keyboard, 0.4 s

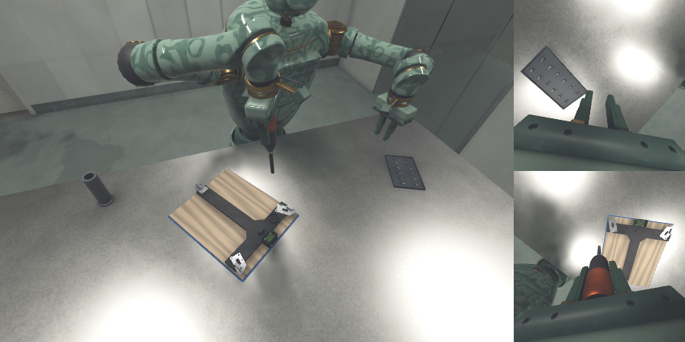R 27 391 483, 11 99 8, -31 11 -94, 36. L 417 543 673, -1 100 0, -52 -1 85, 25. Base. Camera 643, 0 73 68, 100 0 0

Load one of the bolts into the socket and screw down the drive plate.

R> d4 r1 w2 x10 L> d4 f2 s5 e2
